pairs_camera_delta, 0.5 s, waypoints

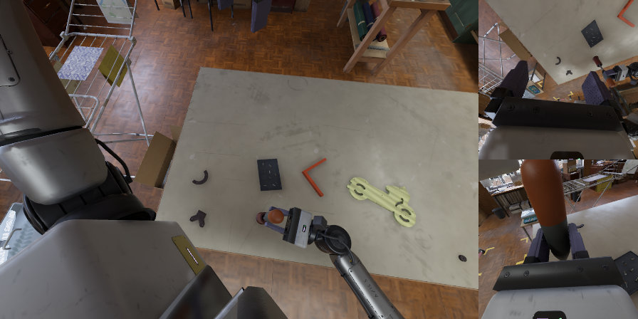R 96 171 476, -94 -32 12, 34 -88 34, 35. L 5 -315 341, 0 36 93, 67 69 -27, 94. Base. Head 48 69. Camera 723, 0 -36 -93

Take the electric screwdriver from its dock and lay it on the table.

R: position x=+45 y=+2 z=-17 rotation rx=-3.4 ry=+14.1 rz=-5.5 grip=-35 | L: position x=+0 y=-1 z=+0 | base forward=+0 left=+0 turn_left=+0.0
